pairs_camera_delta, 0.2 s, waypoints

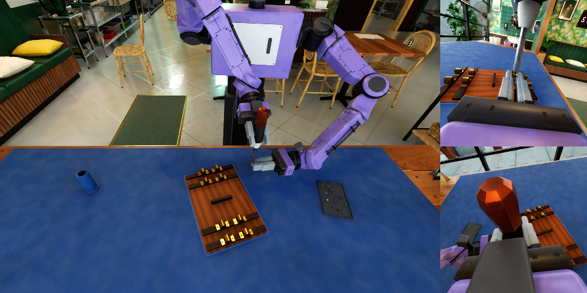R 120 -17 618, 14 95 -29, -98 10 -14, 35. L 126 65 716, -99 10 -14, -17 -67 73, 10. Base. Camera 634, 2 -74 -68

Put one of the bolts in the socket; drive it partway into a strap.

R: position x=+0 y=-2 z=-5 rotation rx=-0.2 ry=+0.7 rz=+0.5 grip=-9 | L: position x=+18 y=+2 z=+7 rotation rx=+0.2 ry=+0.2 rz=-0.1 grip=-1
